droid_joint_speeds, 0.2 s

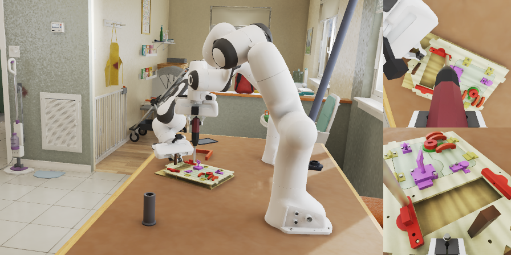R joints -12 49 27 107 34 66 37, 533 -110 38, -56 67 -50, 77 64 0, 2. L joints -5 28 59 112 -29 55 -22, 457 -99 233, 0 -2 -100, -100 0 0, 34. Camera 208 1623 590, 15 -96 -22, -99 -16 4

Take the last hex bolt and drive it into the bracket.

[0.00, 0.02, 0.00, -0.01, 0.00, 0.00, 0.00, 1.00, -0.01, 0.00, 0.00, 0.01, 0.00, -0.01, 0.00, 1.00]
